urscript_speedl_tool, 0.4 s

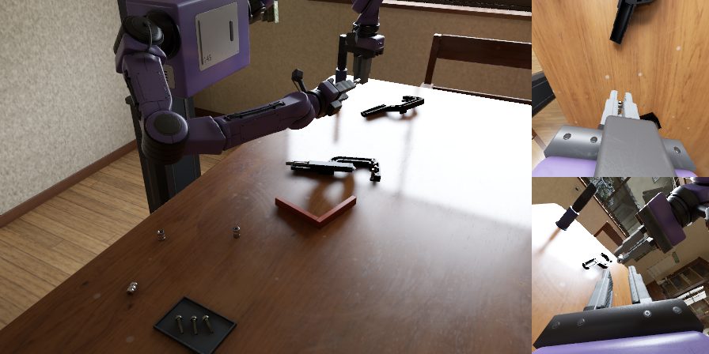R 214 449 1167, 70 3 72, 37 -87 -32, 30. L 265 438 1231, 0 100 0, 71 0 -71, 13. Camera 600, -1 53 85, 100 1 0

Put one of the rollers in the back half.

speedl(in_tool([-0.001, 0.000, 0.021, 0.00, 0.00, 0.00]), a=5) # right
rq_move(174) # right
speedl(in_tool([0.000, 0.000, 0.000, 0.00, 0.00, 0.00]), a=5) # left
rq_move(255) # left
